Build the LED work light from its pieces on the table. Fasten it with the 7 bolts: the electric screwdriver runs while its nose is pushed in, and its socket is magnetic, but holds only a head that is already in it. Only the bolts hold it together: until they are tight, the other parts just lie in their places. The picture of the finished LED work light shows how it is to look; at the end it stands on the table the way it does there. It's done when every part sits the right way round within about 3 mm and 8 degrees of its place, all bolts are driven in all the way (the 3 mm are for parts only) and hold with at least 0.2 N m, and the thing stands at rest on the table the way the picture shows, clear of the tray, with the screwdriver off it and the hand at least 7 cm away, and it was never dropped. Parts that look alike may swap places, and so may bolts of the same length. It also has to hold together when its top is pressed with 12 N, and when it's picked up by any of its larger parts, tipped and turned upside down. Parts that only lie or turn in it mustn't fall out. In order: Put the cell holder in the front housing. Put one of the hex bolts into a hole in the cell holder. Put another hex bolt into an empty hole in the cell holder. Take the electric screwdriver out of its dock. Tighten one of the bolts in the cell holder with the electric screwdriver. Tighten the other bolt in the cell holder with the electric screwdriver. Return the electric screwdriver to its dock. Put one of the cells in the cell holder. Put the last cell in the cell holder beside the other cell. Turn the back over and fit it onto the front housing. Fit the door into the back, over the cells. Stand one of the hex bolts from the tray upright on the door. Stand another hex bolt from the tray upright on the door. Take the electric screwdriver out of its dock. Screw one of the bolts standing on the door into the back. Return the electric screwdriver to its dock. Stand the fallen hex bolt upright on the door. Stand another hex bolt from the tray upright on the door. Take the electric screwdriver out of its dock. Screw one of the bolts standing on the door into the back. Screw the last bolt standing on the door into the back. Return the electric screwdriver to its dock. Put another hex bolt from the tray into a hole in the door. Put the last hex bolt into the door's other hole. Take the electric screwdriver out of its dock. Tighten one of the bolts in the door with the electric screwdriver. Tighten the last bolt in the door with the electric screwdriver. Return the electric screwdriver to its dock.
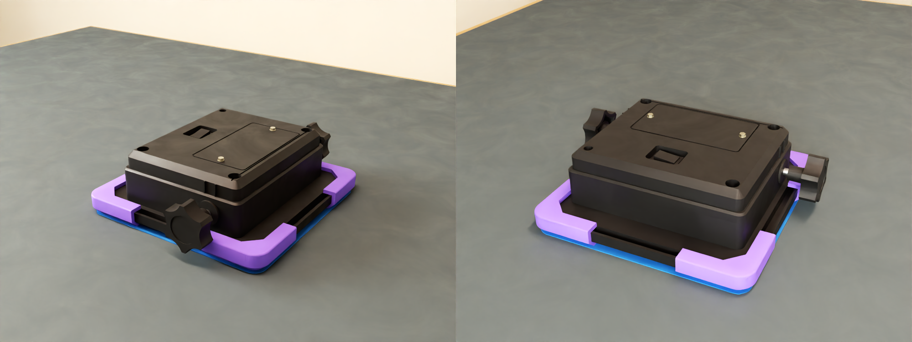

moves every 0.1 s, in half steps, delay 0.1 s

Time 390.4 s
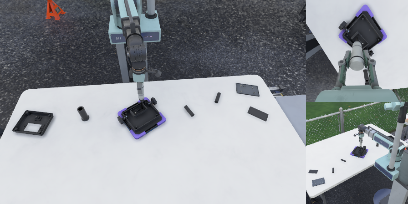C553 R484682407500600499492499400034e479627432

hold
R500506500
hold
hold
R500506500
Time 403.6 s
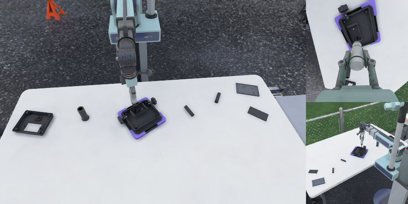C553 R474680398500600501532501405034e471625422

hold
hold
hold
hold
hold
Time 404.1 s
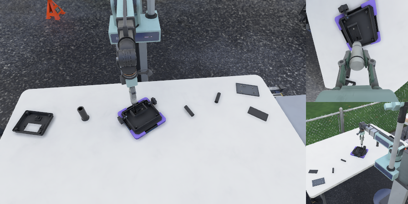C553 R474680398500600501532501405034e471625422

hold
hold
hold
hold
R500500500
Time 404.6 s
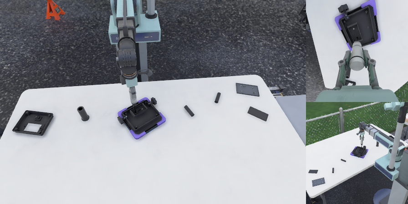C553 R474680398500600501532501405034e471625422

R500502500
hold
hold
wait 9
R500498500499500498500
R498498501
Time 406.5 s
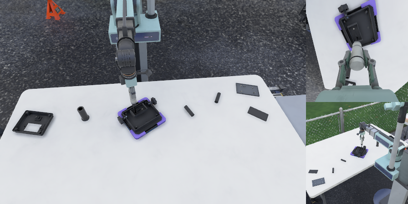C553 R474681398501600501532500405034e470626422

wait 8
R501498502
R504500503498500501500
R504500505496500502500
hold
R503500501498500501500
hold
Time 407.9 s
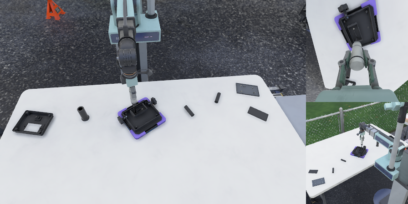C553 R474681399500600499532499405034e471626424

hold
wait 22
R500504500
R500506500
R500508500
R500508500
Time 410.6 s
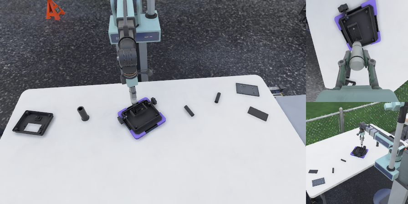C553 R475681399500600499532500405034e471626424

R500508500
hold
hold
R502506499
hold
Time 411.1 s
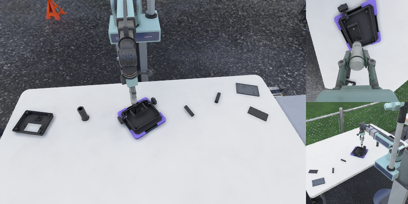C553 R475681399500600499532499405034e471626424

hold
R500508500
hold
hold
hold
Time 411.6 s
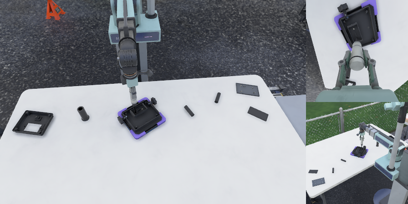C553 R475682399500600499532499405034e471627424

hold
hold
hold
hold
hold
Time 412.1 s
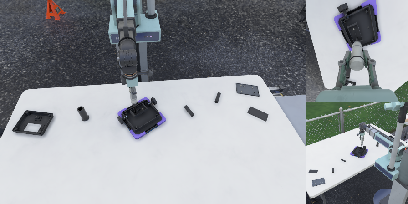C553 R475682399500600499532499405034e471627424

hold
R500508500
hold
hold
hold
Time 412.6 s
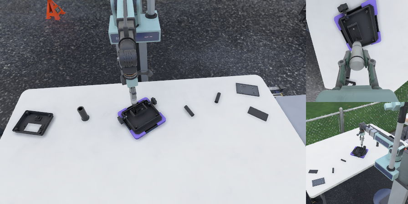C553 R475682399500600499532499405034e471627424

hold
hold
R502508499
hold
hold
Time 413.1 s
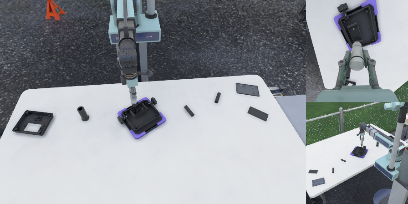C553 R475682399500600499532499405034e471627424

R499506498
hold
hold
hold
hold
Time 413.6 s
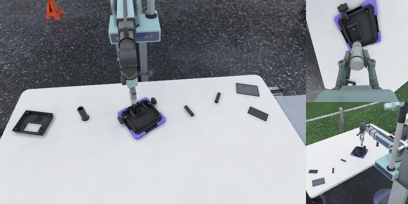C553 R475682399500600500532500405034e471627423

hold
hold
hold
hold
hold
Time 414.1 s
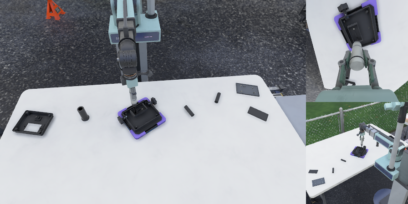C553 R475682399500600500532500405034e471627423

hold
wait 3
R502494499
R502472499
R503454501
R500444500
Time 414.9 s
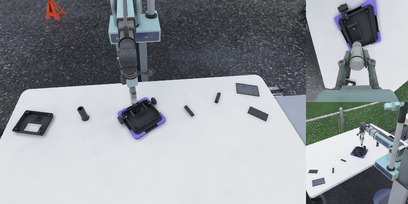C553 R475679398500600499532499405034e471625423

R499452503
R500470500
R500486500
hold
hold
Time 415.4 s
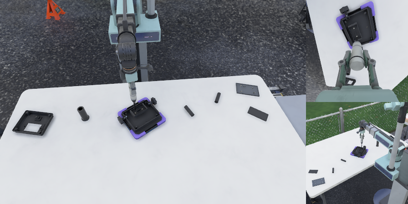C553 R475673399500600499532499405034e471619424

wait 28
R498498501
R479492499500504500500
R453482498497510499500
R419472497496516500500
R390464497496520500500
R374458496496524500500
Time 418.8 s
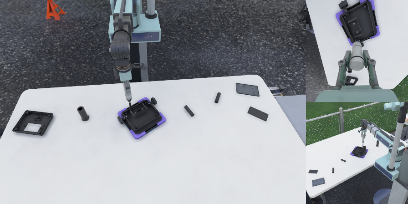C553 R464670398500600497525497403034e462617424

R364456494496526500500
R361458493496528502500
R360460494496528502500
R360462494498526501500
R361462496498526501500
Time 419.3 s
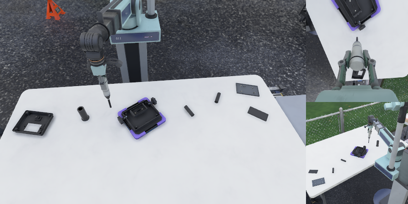C553 R435662397500600495506495400034e438610424

R360464494501526502500
R360470494501526502500
R358478495504526500500
R361488497504524500500
R388526498506520499500
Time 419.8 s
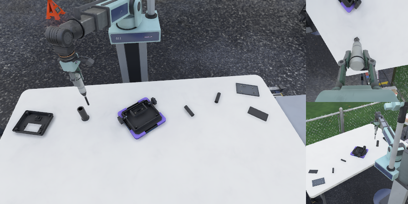C553 R403656396499600497486497401034e414605421

R424570499506512499500
R460610499
R482626500502502499500
R496616500
R500596500
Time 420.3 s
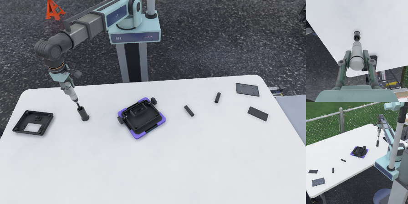C553 R396676396500600499482499402034e405622420

R500562500
R501530502
hold
hold
hold
R500498500
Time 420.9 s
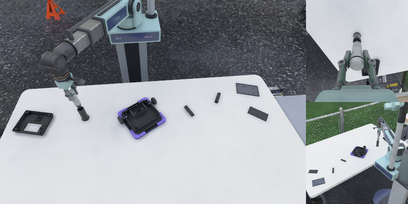C553 R396684396500600499482499402034e405629420

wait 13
R500502500
R500514500
R500534500
R500546500
R500540500
hold
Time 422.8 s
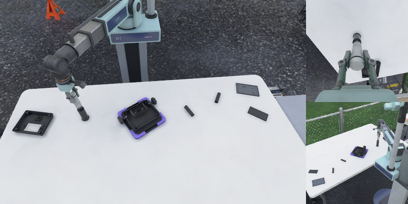C553 R396691396500600499482499402034e405634420

hold
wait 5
R500502500500500500522
hold
hold
hold
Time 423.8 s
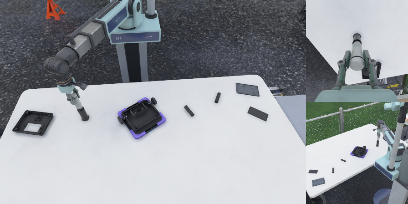C553 R396692396500600499482499402055e405635420

hold
hold
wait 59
R500498500
R500480500
R499454498
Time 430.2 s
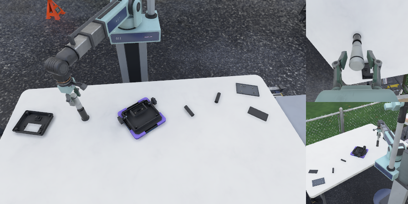C553 R396691396500600499482499402056e405635420

R499418498
R502390499
R522386505498502501500
R552398511495502503500
R588428518492504502500
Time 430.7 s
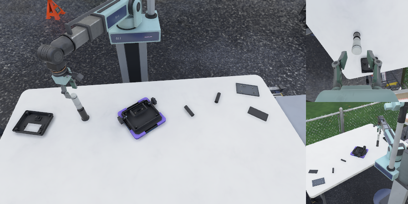C553 R399672396500600498481498402056e408618421

R615456523490504502503
R632480526489506501500
R638494525489506501507
R639500527491504500500
R639504527492504497504
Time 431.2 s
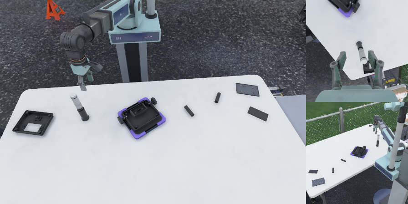C553 R425666401498600491477491403063e431614430

R639506527494502496500
R641508526494502496504
R641510526494502496500
R641512526495500494504
R642514528495500494500
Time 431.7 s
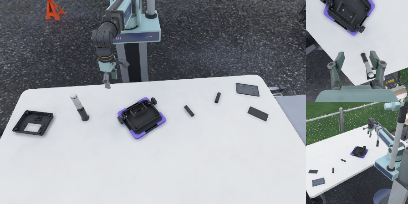C553 R454668406499599486476486404073e454616439

R639514527497500493504
R639514527497500495500
R639516527499500494504
R640518529499498494500
R640520529499498494504
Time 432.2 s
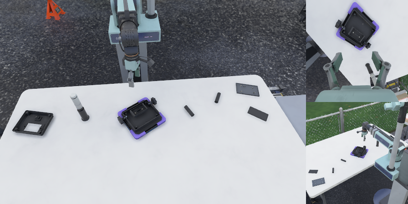C553 R486671412503599484476485404085e476619445

R639520527501498493500
R639522527501500493504
R639524527
R638526529502500495500
R638528529504500494500
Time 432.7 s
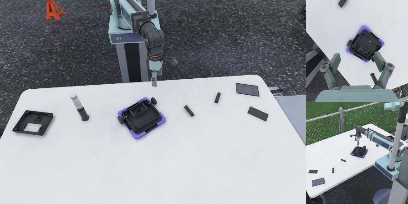C553 R512676417506599484475486404089e498622449

R635530529505502496500
R636532526505502496500
R636532526505504496504
R635536527505504496500
R635536527505504496500
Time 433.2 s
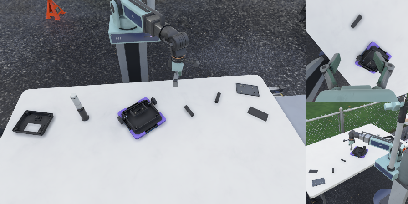C553 R540682422508599487473490404094e521628450

R635540527505504497497
R634542525505506497500
R632544526505506497500
R631548524505508497500
R629552525506508499500
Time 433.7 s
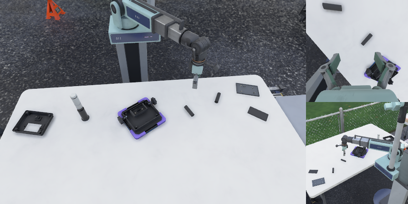C553 R568691427508599490469493405091e545635451

R627558526506508499500
R623564526507508501500
R620570525505508502500
R613580524506510504500
R609586524506510504500
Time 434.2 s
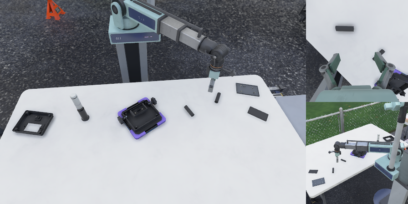C553 R593705432506600494463496407091e570646452

R594596521507508506500
R578602516508508507500
R554600512508506507500
R534588506508504507500
R518560505
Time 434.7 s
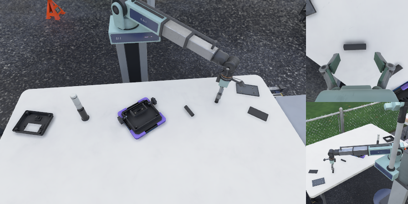C553 R609725435501600499458499409091e588664451

R507532501
R501510502501500502500
R498502501
hold
hold
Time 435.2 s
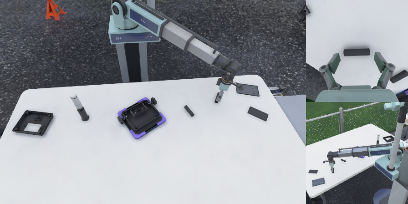C553 R609729436500600500458500409091e589667450

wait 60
R500500500500500500469
R502502499
R502504499
R502506499
hold
hold
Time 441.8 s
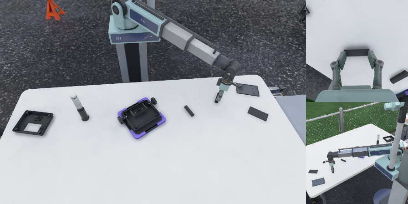C553 R610729436500600500458500409060e590668450

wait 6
R500504500
R501508502
R501510502
R501508502
hold
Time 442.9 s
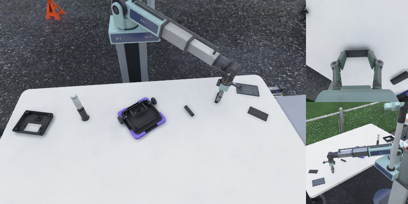C553 R610731436500600500458500409060e590669450

hold
hold
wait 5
R491502504
R473502513
R461502516
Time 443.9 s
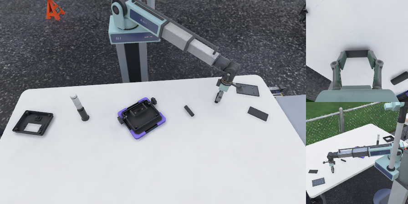C553 R609731436499600500458499409060e588669451

R469502515
R484502508
hold
hold
hold
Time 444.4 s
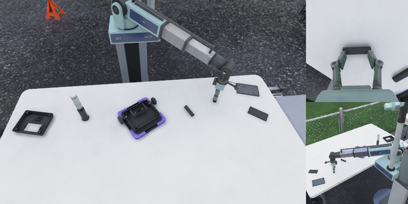C553 R604731438500600500458499409060e584669453

hold
hold
R500502500500500500506
R500500500
R500496500500500500520
R502494499
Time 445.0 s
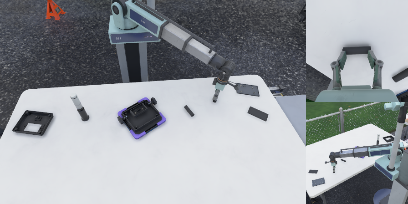C553 R604731438500600500458499409067e584669453

R502490499500500500511
R500490500
R500492500
hold
R500498500
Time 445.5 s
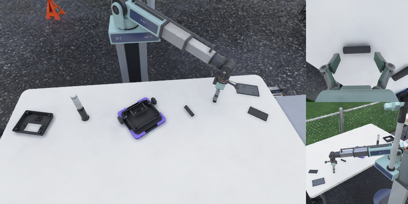C553 R604729438500600500458499409091e584667453

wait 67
R502502499
R505506497503500505500
R510510498503500507500
R510508498
R506506499502500504500
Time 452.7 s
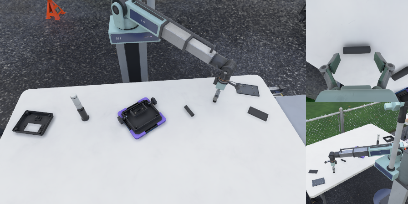C553 R605730438497600501458500409091e587668452

hold
R500500500
hold
hold
hold
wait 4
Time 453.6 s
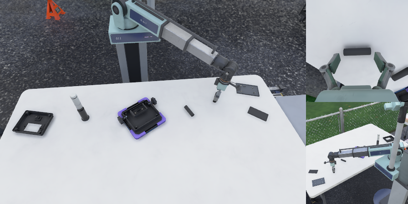C553 R606730438496600501458500409091e588668451

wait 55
R500504500
R500512500
R500520500
R500520500
R500514500
hold
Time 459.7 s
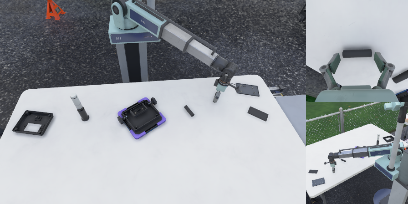C553 R606733438496600501458500409091e588671451

hold
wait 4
R500500500500500500479
hold
hold
hold
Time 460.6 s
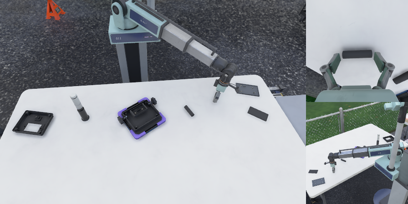C553 R606733438496600501458500409079e588671451

hold
hold
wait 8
R500494500
R497472499
R489448496499500498500
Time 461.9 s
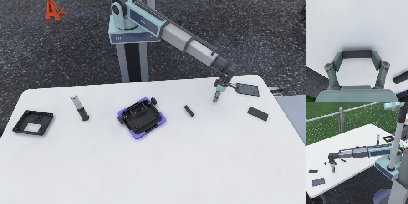C553 R606732438496600501458500409079e588670451

R462428489496502495500
R433422481495504494500
R404430475495506494500
R388442469496508495500
R378454467496508497500
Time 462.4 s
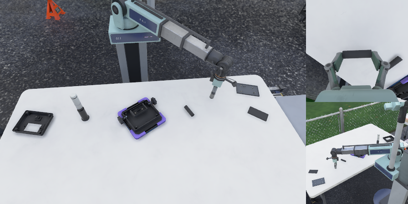C553 R592718434500600499455499411079e573658450

R375462465497510499500
R373468465498510501500
R370474464498512501500
R368478465498512501500
R366480466498514501500
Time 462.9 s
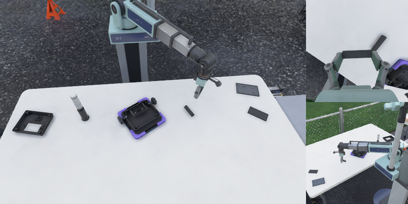C553 R565711427500600497448498414079e548652447

R366484466498514501500
R368488465499514503500
R367490463501514502500
R367490463501516502500
R367492463501516502500
